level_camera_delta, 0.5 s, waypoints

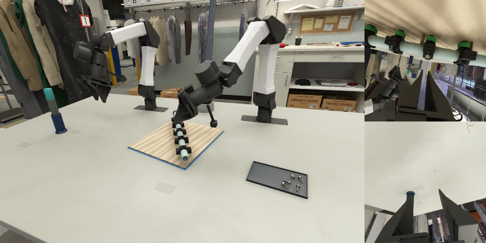R -383 254 859, -26 91 -32, 77 0 -63, 61. L -33 294 668, -89 45 3, -2 1 -100, 12. Camera 381, -2 41 91, 100 4 0

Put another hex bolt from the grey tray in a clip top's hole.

L536488436533454483501
